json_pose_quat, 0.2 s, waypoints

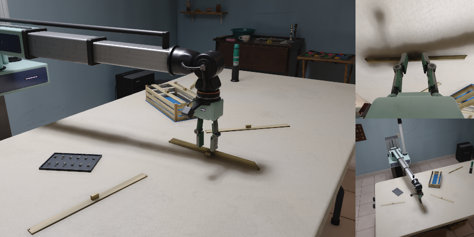R 975 139 47, 0 0 -100, -100 4 0, 34. Base. Camera 1404 -630 449, -53 77 -35, 82 57 -1
{"arm": {"position": [0.975, 0.139, 0.047], "rotation": [0.000, 0.691, -0.723, 0.001], "gripper": 0.034}, "base": [0.000, 0.000, 0.000]}

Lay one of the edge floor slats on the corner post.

{"arm": {"position": [0.975, 0.139, 0.041], "rotation": [0.001, 0.691, -0.723, 0.000]}}
